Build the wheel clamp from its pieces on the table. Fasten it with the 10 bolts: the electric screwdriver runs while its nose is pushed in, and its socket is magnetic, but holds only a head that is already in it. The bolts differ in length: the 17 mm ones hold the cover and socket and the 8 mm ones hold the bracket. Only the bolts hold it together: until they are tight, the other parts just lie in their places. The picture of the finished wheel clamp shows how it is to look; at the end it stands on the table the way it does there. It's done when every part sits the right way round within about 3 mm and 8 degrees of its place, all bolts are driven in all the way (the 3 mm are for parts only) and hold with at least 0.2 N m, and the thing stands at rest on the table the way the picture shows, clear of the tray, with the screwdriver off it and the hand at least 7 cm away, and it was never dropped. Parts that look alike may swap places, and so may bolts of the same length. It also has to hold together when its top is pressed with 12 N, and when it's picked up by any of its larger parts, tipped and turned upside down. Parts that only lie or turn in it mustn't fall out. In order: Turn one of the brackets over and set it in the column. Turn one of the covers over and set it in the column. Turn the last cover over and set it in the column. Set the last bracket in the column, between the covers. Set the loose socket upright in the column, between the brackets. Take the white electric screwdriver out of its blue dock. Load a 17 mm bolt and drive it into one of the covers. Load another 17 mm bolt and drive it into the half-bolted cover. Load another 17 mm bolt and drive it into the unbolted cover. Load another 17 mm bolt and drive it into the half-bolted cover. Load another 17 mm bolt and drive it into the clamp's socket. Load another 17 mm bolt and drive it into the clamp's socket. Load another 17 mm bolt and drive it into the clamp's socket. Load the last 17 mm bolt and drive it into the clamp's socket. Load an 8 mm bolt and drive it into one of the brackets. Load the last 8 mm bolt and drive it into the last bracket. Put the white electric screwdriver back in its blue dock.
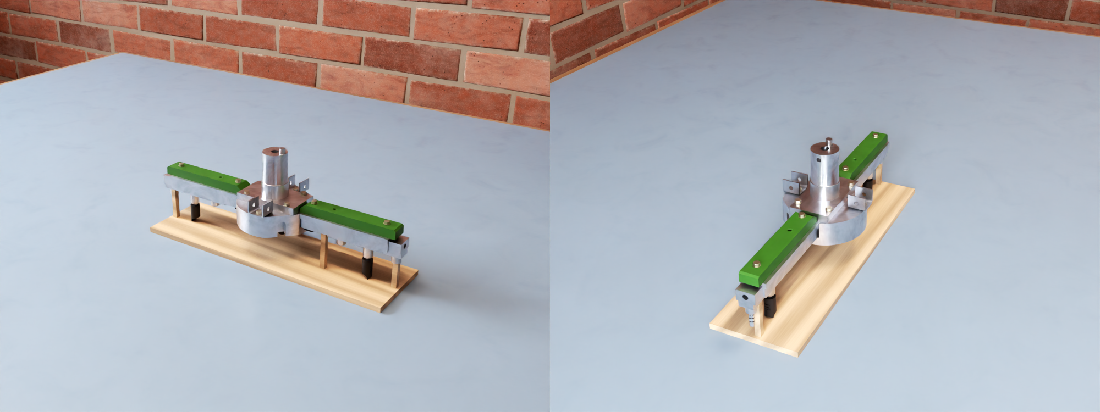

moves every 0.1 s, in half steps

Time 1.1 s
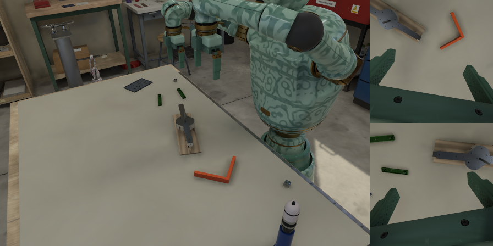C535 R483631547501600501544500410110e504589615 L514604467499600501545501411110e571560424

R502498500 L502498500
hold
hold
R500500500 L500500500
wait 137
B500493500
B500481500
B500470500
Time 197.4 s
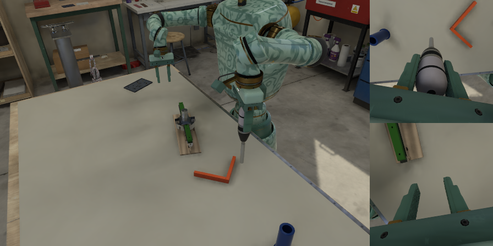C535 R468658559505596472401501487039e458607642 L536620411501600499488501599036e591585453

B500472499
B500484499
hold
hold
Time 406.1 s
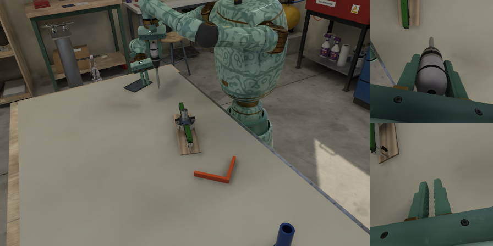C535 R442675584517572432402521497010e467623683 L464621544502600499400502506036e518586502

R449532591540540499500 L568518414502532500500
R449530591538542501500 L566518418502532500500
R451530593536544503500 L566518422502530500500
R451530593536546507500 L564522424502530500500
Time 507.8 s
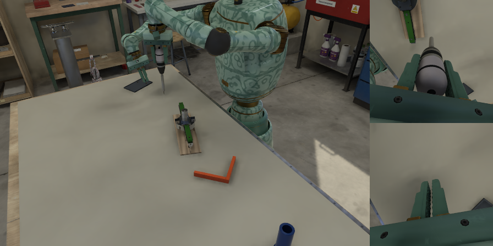C535 R440677599531591471405529490005e461615674 L471622531501600502402501519036e526587488

R457530603554520510500 L557514412500512500500
R457526605552520511500 L559514412500512498500
R455524605552520513500 L557514412500514498500e570516440
R455524605552520517500 L552520419500512500500
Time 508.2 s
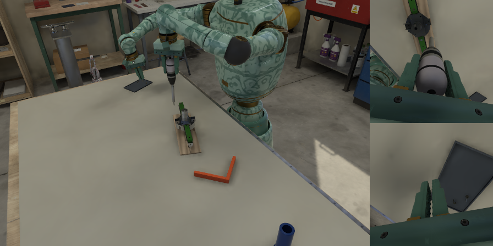C535 R431683622522597503403521515005e461611674 L483625511501600502404501528036e541591473

R457524599549518519500 L544526431498510500500
R462528587541516519500 L531536455498508500500
R472534567532512515500 L517546478
R483536538520506509500 L504544492
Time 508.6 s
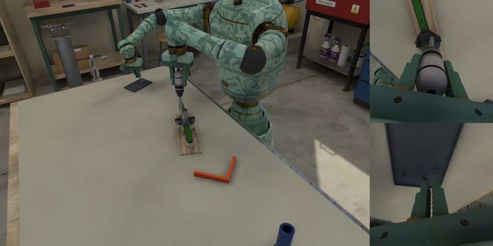C535 R423689641513594530405503530005e460611673 L489634501501600501406500534036e551596467

R494534514 L500534500
R500518502502500502500 L502516500
R502504500
L502496502
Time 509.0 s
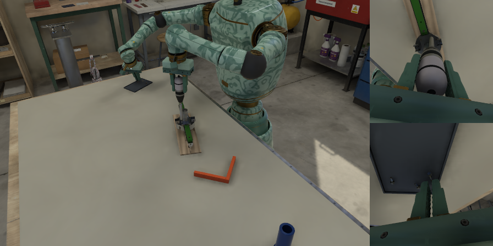C535 R422694642512593534405501531005e460613671 L489639501501600501406501534036e551599466

hold
hold
hold
hold
hold
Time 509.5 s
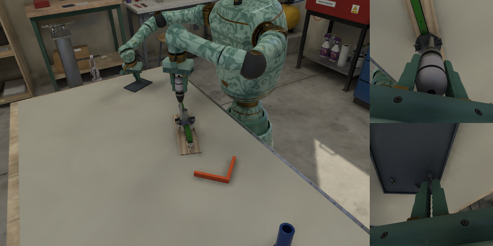C535 R422694642511593534405500531005e460613671 L489639501501600501406501534036e551599466

hold
hold
hold
hold
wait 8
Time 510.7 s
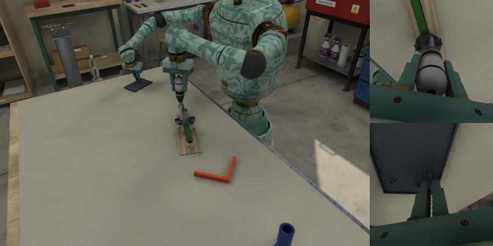C535 R422694642511593534405500531005e460613671 L489639501501600501406501534036e551599466

hold
L502500502
L502504502
L502506502
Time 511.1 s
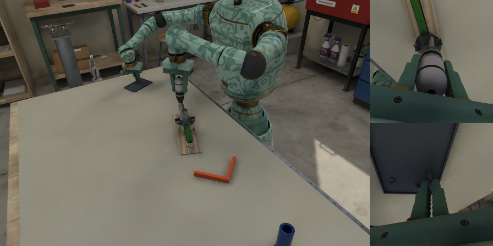C535 R422694642511593534405500531005e460613671 L489640501501600501406501534036e551599466

L502504502
L502502500
L502498500
hold
hold
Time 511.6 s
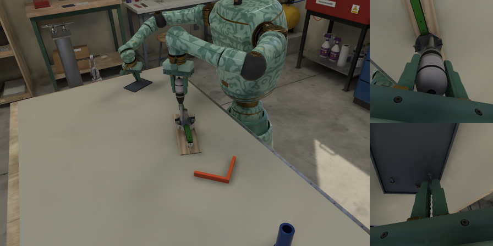C535 R422694642511593534405500531005e460613671 L489641501501600501406501534036e551600466

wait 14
L502502500
L502508500
L502508502
L502506502
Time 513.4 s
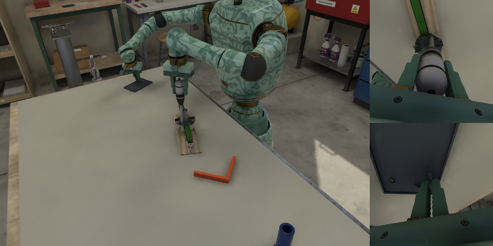C535 R422694642511593534405500531005e460613671 L489642501501600501406501534036e551601466

hold
hold
L500500500
hold
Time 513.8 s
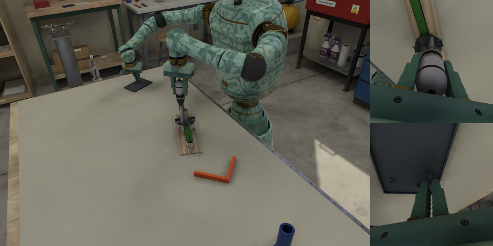C535 R422694642511594534405500531005e460613671 L489643501501600501406501534036e551601466

hold
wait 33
R502500502
R500504502 L502504500
R500508502502500502500 L502508500
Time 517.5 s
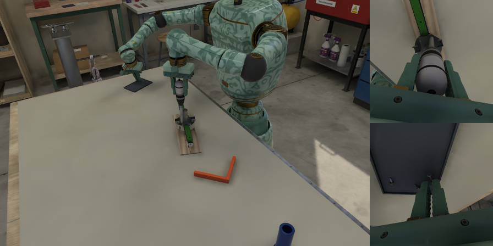C535 R422694643511593534405500531005e460613671 L489643501501600501406500534036e551601466

R500510500 L500510500
R502508500 L500510500
R502508500
R500508500 L502508500
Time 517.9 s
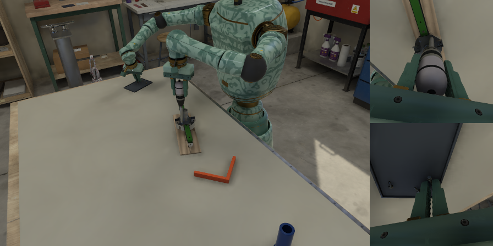C535 R422696643511593534405499531005e460614671 L489644501501600501406501534036e551602466

hold
hold
hold
hold
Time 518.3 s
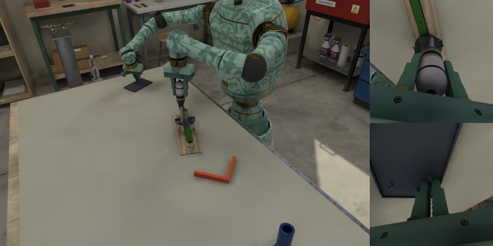C535 R422696643511593534405499531005e460615670 L489644501501600501406500534036e552602466

hold
hold
hold
hold
